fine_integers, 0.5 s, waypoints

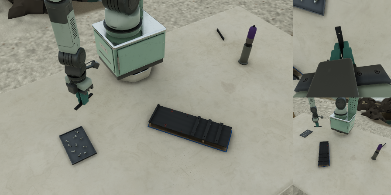R 140 -304 75, -1 1 -100, -90 -44 1, 11. Camera 944 -500 898, -59 36 -72, 53 85 -1
14042,-30374,7473,26620,-16674,-198,1059

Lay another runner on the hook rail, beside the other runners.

30009,-19882,9349,27111,-15795,-116,658
